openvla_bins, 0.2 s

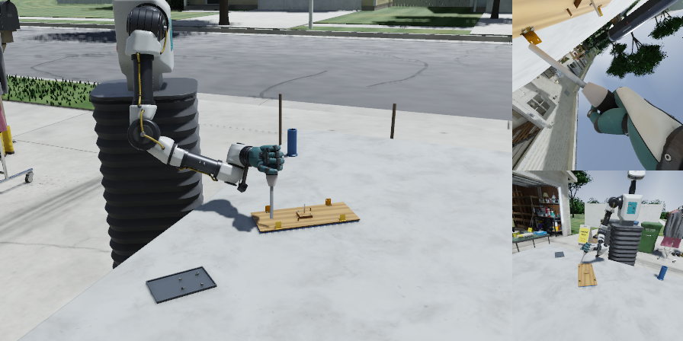R 39 -17 1429, -6 5 -100, 100 8 -5, 0, tips 35 64 103, 20 38 67, 5 35 69, -9 32 63, -22 32 59. Base. Camera 692, -1 -94 -35

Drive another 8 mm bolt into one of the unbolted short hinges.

109 137 107 131 155 134 0 128 128 128 127 129 129 128 128 128 128 128 128 128 128 128 128 128 128
